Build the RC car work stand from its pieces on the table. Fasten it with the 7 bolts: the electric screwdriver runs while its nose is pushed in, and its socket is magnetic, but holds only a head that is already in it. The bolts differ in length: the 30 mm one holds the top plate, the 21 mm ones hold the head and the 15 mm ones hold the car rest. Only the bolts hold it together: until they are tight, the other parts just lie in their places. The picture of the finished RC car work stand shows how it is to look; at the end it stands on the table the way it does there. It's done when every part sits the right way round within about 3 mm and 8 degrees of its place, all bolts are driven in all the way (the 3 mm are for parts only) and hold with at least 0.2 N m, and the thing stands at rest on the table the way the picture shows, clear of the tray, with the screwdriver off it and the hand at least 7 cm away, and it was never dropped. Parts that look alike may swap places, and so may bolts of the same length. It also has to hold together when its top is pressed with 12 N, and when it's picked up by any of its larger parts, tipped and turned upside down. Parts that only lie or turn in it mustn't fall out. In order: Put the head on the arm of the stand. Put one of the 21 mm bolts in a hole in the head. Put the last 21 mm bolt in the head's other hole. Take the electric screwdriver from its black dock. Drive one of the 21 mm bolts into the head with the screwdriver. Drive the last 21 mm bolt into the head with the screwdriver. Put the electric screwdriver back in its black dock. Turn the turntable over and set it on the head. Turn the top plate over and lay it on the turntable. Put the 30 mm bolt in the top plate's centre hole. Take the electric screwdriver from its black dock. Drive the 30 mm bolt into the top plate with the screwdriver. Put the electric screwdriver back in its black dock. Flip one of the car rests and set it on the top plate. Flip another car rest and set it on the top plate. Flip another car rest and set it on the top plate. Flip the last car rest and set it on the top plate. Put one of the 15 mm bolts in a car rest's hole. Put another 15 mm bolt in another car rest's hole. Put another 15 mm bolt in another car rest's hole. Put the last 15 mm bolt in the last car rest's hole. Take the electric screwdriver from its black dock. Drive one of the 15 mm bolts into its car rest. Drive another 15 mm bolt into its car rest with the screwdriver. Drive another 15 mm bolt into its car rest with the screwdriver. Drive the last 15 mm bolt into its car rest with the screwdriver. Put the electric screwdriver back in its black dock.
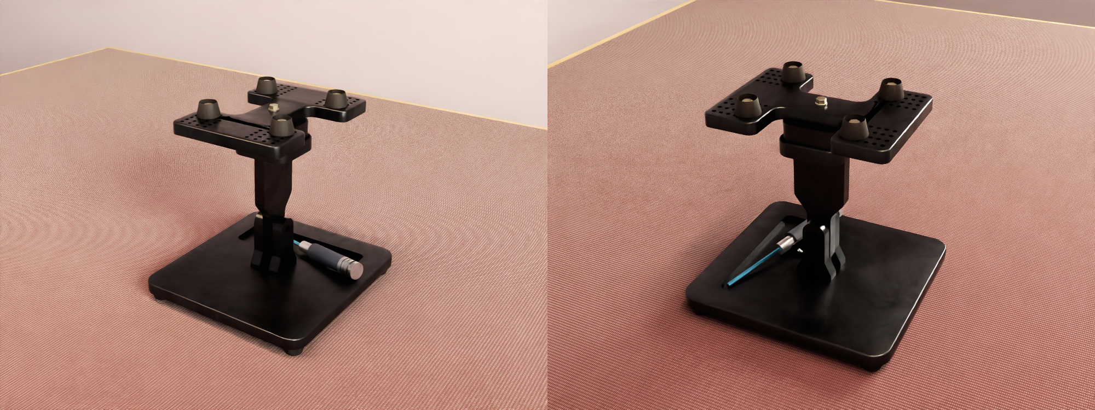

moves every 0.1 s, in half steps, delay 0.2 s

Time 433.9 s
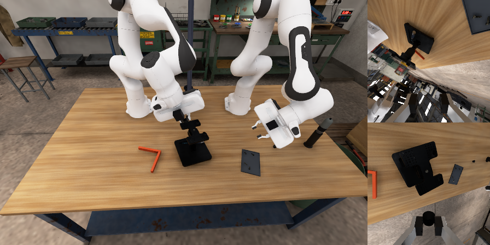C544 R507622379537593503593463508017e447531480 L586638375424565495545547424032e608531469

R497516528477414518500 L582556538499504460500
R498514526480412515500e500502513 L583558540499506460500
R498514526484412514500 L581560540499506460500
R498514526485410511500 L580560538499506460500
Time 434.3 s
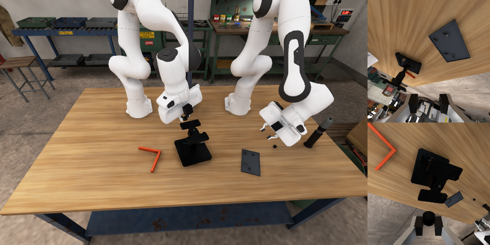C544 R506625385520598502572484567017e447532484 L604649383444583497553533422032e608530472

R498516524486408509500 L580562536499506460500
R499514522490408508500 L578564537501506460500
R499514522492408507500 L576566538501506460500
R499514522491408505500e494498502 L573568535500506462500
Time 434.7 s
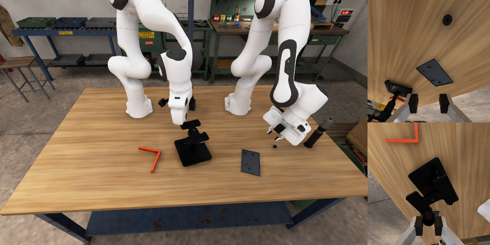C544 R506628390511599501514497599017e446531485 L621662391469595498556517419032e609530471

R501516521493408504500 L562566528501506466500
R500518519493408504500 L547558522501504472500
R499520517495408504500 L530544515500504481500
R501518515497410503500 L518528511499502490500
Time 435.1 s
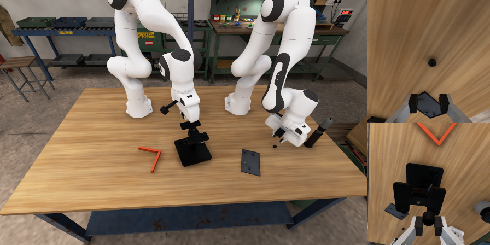C544 R506631395505600501447502585017e444531485 L635675398493600500555504417032e614533463

R500520513499420504500 L508514504
R499520509499434503500e499500490 L501504502499500498500
R498516507499454503500 L500502500
R499512504498472501500
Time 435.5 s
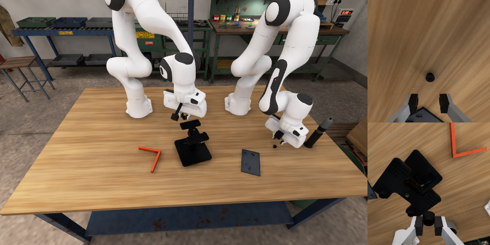C544 R506636398502600501407501538017e441530482 L639680399500600500555500416032e617535457

hold
R500502500500498500500
hold
hold
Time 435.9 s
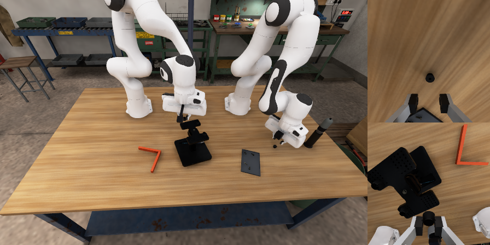C544 R506638398501600500402501520017e442530481 L639680399500600500555500416032e617535456

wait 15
R500502500
R500510500
R500520500
R500534500
R501540502
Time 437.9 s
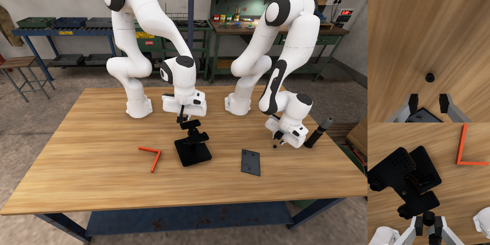C544 R506639398501600500402501520017e442530481 L639680399500600500555500416032e617535456

R501534502
R502524499
R500518500
R500514500
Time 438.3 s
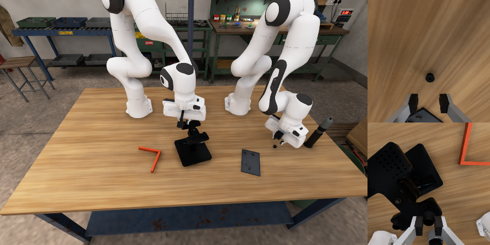C544 R506646398501600501402501520017e442530474 L639680399500600500554500416032e617535456

R500510500
R500510500
R500508500
hold
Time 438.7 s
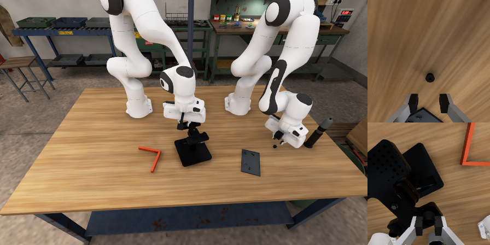C544 R506649398501600500402501520017e442530471 L639680399500600500555500416032e617535456

hold
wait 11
R500500500500500500515
R500500500500500500511
hold
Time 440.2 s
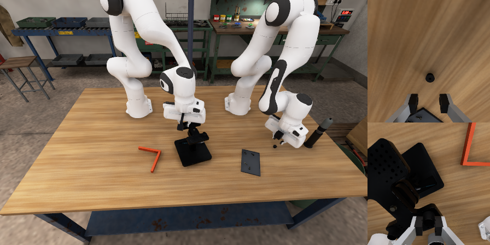C544 R506650398501600500402501520017e442530470 L639680399500600500555500416032e617535456

hold
hold
hold
R500500500500500500506
hold
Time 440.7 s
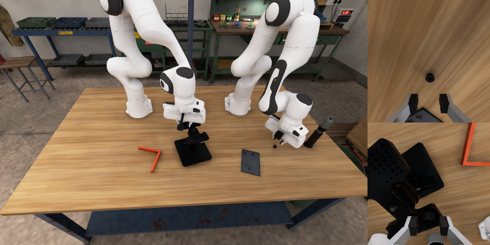C544 R506650398501600500402501520032e442530470 L639680399500600500555500416032e617535456

hold
R498496501
R498488501
R500476500
R502464499
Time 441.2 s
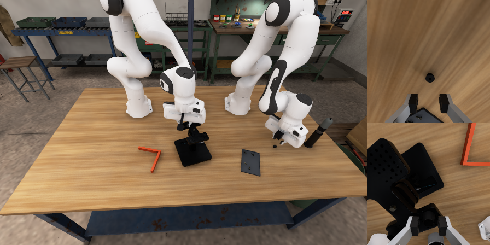C544 R506650398501600500402501520028e442530470 L639680399500600500555500416032e617535456

R502456499
R500456500
R500464500
R500476500
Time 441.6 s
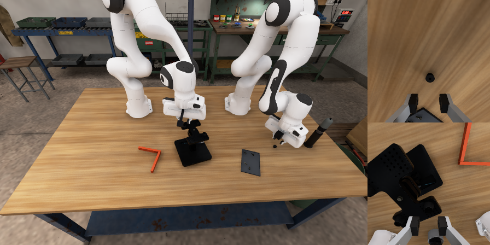C544 R506643398501600500402501520028e442530477 L639680399500600500555500416032e617535456

R500488500
hold
hold
hold
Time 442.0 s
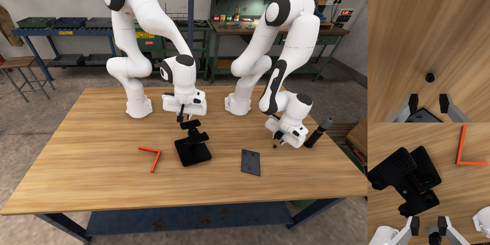C544 R506637398501600500402501520028e441530481 L639680399500600500555500416032e617535456

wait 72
L500504500
L502512499
L502524499
L503538497
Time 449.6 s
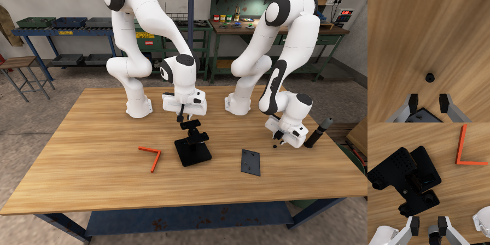C544 R506637398501600500402501520028e441530481 L639681399500600500554500416032e617536456

L501544497
L502540499
L502528499
L503518501
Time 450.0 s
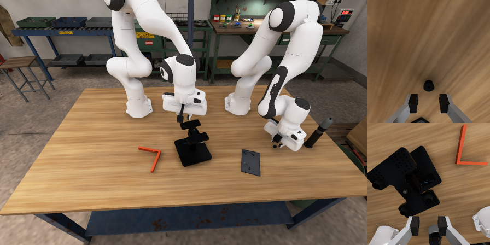C544 R506637398501600500402501520028e441530481 L639688399500600500555500416032e620540449

hold
hold
L498500501
L498500501500500500496
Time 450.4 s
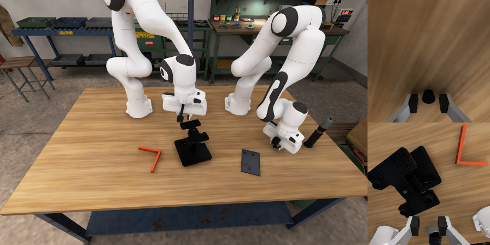C544 R506637398501600500402501520028e441530481 L639692399500600500554500416032e622542444

L500500500
hold
L500500500500500500496
hold
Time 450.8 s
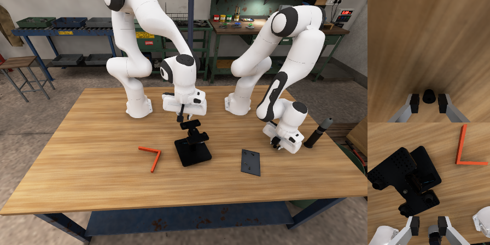C544 R506637398501600500402501520028e441530481 L639692399500600500554500416028e622542444

L500500500500500500496
hold
L500500500500500500496
hold
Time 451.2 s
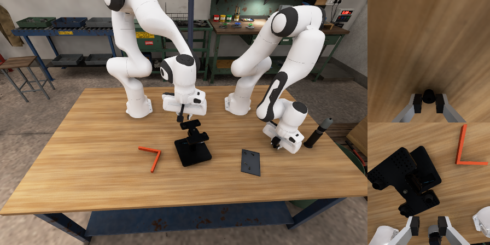C544 R506637398501600500402501520028e441530481 L639692399500600500554500416021e622542444

hold
L500500500500500500496
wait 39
L500498500
R500494500501504497500 L497490499501500502500
R499488498503512495500 L491476499501500504500
R499480496503528489500 L479456494499498511500
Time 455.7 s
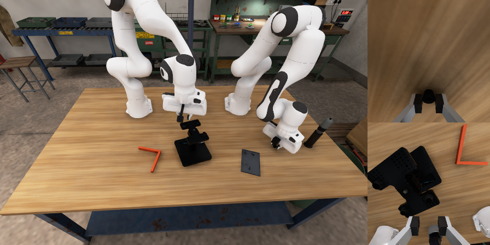C544 R506637398501600501402501521028e441530481 L639691399500600500554500416019e622542444

R498476494504544482500e501502527 L463440491499496517500
R499472490509560476500 L450426489500496525500
R499472490514570472504 L437420488500496532500
R498472488520574470500 L425422483499494534500
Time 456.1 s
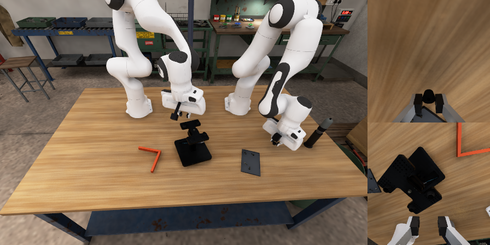C544 R506633397511599502411510544028e441530485 L634682398491600500556505417019e621537454

R499474485523574469500 L418426481499494536500
R497478484528574470500e497502511 L415428480501496535500
R499476485532572470500 L415430478499496536500
R499476484537570471500 L413432479500496538500
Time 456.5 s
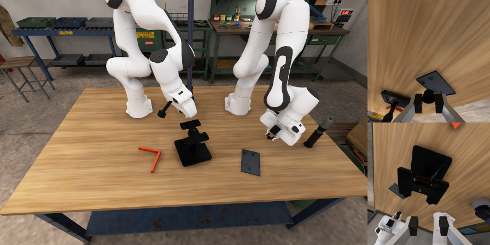C544 R505627395535594503450515586032e439531489 L618666395468595498557517419019e610531467

R496478482540568470500 L411434479500496538500
R496478482545564470500 L411434481502496537500
R497478480549562471503 L411436481502496537500
R497478480553558470500 L411436479502496537500
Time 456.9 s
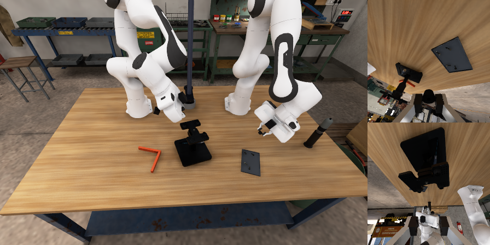C544 R505623392554584504496498600032e439531490 L602654391448586497554530421019e603529476

R497478480555556469500 L409438480502496537500
R497478478557552470500 L409438480502496537500
R497478478562548471497 L409440480502496537500
R497480478566544471500 L407440481502496537500
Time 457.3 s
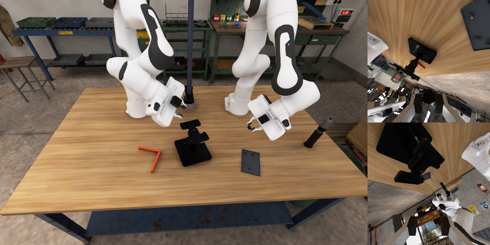C544 R504618387575566505537452580035e437530487 L581639387427568496546546424019e600529479

R499480477568540471500 L407442481502496537500
R501480477570536470500 L406444479502498537500
R501480477570532470500 L406444479504498537500
R502480476573528471500 L407444481504498537500
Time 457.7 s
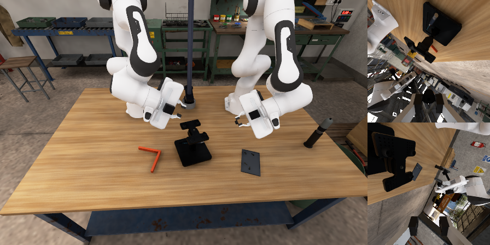C544 R504614383589546506542415532032e435529480 L562627382412547495535557426019e600529480

R507482477576524470500 L407444481504498537500
R512484479576518470500 L405448481504498537500
R515486482575514471500 L406452483504498537500
R518486485565508474500 L413458485503498533500
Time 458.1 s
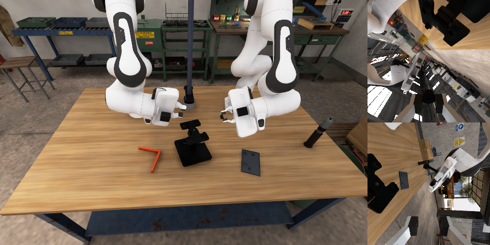C544 R505610378597523505524406474032e433529472 L543616378403524496520566428019e600530476

R520490489554506480500 L426466487503498527500
R516494492535502486500 L446478491502498518500
R511498496520500491500 L465488495502498512500
R506498498509500495500 L482494498
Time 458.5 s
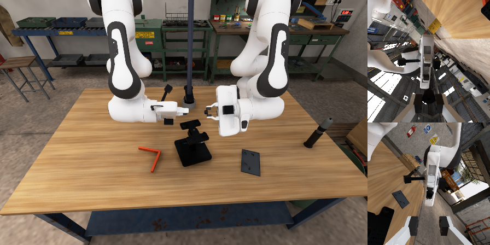C544 R509607375600504505506425434032e433530463 L526608376400504495506570429019e600531469

hold
hold
hold
hold
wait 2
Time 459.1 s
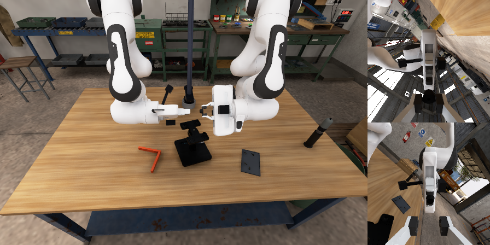C544 R510607375600501505504429429032e433531461 L522606375400500495504571430019e600531468

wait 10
R503500501
R509500501
R519498500
R529496499
R534496501
R537498502
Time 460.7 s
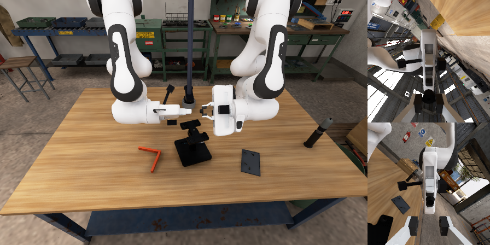C544 R512607375600501505504429429032e433531461 L522606375400500494504571430019e600531468

R534498501
R528498501
R519498500
R511500501
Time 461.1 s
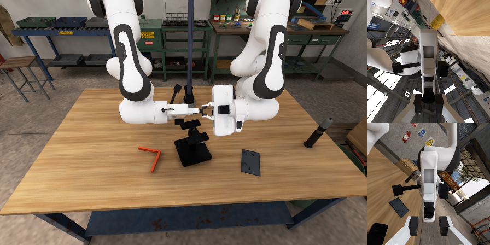C544 R519606375600501505504429429032e434531459 L522606375400500495504571430019e600531468

R504500501
hold
hold
R500500500500500500496
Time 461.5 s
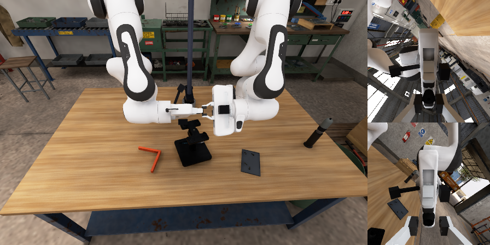C544 R522606375600501505504429429032e435531459 L522606375400500494504571430019e600531468

hold
hold
R500500500500500500496
R500500500500502500496
R500500500500502500496
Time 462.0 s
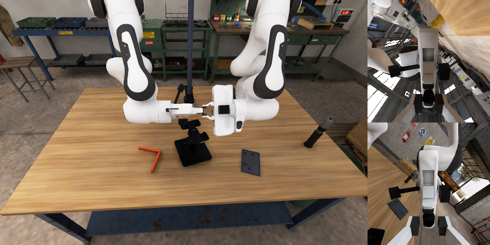C544 R522606375600501505504429429028e435531459 L522606375400500495504571430019e600531468

R500500500500500500496
R500500500500500500496
R499500498500500500496
R500500500500500500496
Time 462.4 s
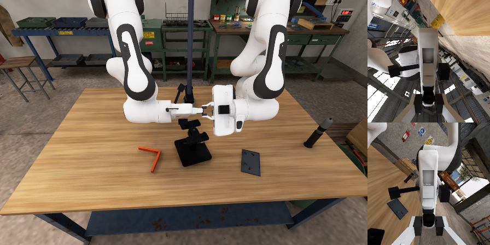C544 R522606375600501504504429429020e435531459 L522606375400500495504571430019e600531468

hold
R500500500500500500496
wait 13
L500500500500500500514
L500500500500500500513
hold
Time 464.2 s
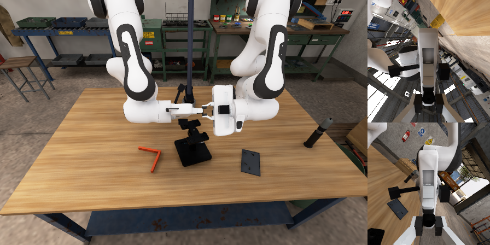C544 R522606375600501505504429429017e435531459 L522606375400500494504571430019e600531468

hold
hold
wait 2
L504500501
R498500501 L511500501
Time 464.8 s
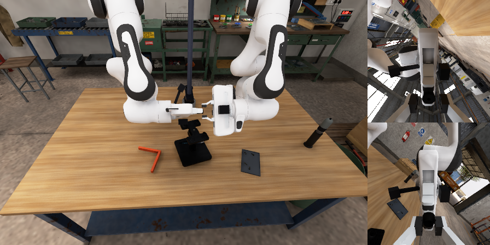C544 R522606375600501505504429429017e435531459 L522606375400500494504571430032e600531468

R494500500 L523500501
R489500497 L532500502
R478500497 L536500501
R470500498 L534500501
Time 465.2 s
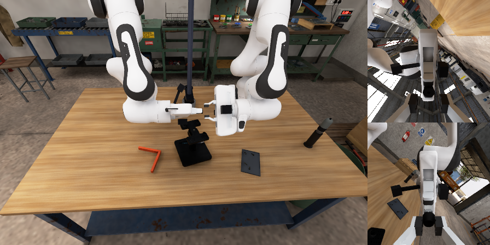C544 R521606375600501505504429429017e435531459 L526606375400500494504571430032e600531468

R470500499 L528500501
R479500501 L519500500
R489500499
L503500501
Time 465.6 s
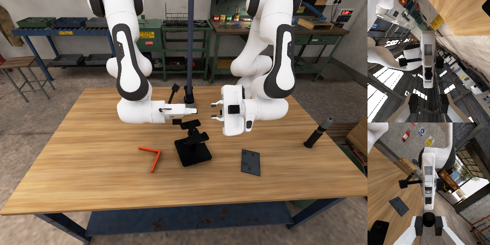C544 R516606375600501504504429429017e434531460 L532606375400500494504571430032e601531470

hold
L500500500
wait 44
R500500500498500501500 L502500499
R494502500494500506500 L511502501497500497500
R490506501487498511500 L523508501492500494503
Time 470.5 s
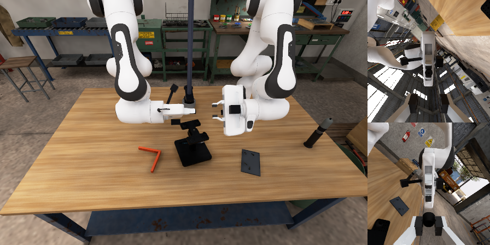C544 R515606375600501505504429429017e433531461 L533606375400500494504571430032e601531470

R486514503475498521500 L543518502482502485500
R487524504467496532500 L558530504475504475496
R489530506455492542500 L571540506463506466500
R492536507447486549500 L578552507454510458496
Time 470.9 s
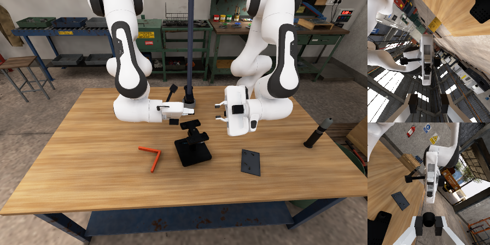C544 R513608375599509505510423437017e433530463 L538609376400505495507566425032e602530471

R496538508446482554500 L582562506451516453497
R501538508446478554500 L578566505452520451500
R504538507449472555500 L574572507454524450500
R504538507453466554500 L572574507454526450495
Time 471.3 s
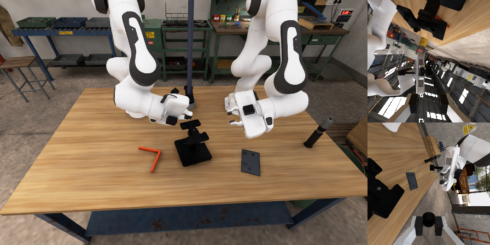C544 R511615376590543505542415470017e435529469 L554619377405531496516536408031e602530475

R506538506457462555500 L570578508456530451500
R506540506459460554500 L568580507460534450500
R504540507463456554500 L568580507463538451500
R504538505470452554500 L568580507466542450496
